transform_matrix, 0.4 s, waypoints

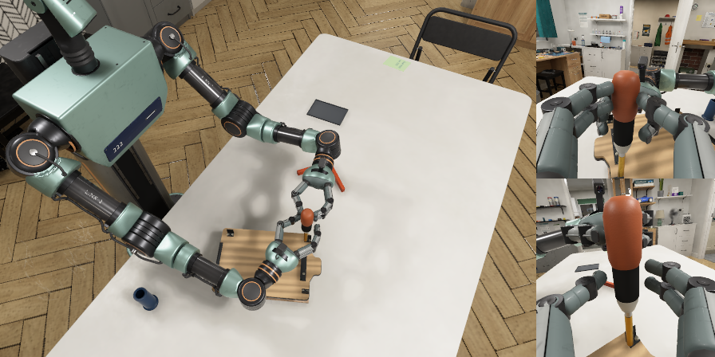R 662 29 208, 13 99 3, 99 -13 -3, 43, tips 0 -30 145, 12 30 146, -12 30 147. L 661 43 257, 21 -98 -1, -98 -21 1, 24, tips 0 20 145, 12 -20 146, -12 -21 145. Base. Camera 831 -374 1088, -32 46 -83, 86 51 -5
right matrix: 0.023 0.991 0.130 0.662 -0.035 -0.130 0.991 0.029 0.999 -0.028 0.032 0.208; gripper: 0.043; thumb: 0.000 -0.030 0.145; index: 0.012 0.030 0.146; middle: -0.012 0.030 0.147
left matrix: 0.008 -0.978 0.210 0.661 -0.008 -0.210 -0.978 0.043 1.000 0.006 -0.010 0.257; gripper: 0.024; thumb: 0.000 0.020 0.145; index: 0.012 -0.020 0.146; middle: -0.012 -0.021 0.145
base: 0.000 0.000 0.000

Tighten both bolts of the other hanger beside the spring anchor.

right matrix: 0.023 0.991 0.131 0.662 -0.036 -0.130 0.991 0.030 0.999 -0.027 0.033 0.213; gripper: 0.044; thumb: 0.000 -0.031 0.146; index: 0.012 0.029 0.146
left matrix: 0.007 -0.978 0.209 0.661 -0.007 -0.209 -0.978 0.043 1.000 0.005 -0.008 0.262; gripper: 0.009; thumb: 0.000 -0.011 0.128; index: 0.012 0.003 0.136; middle: -0.012 0.003 0.136
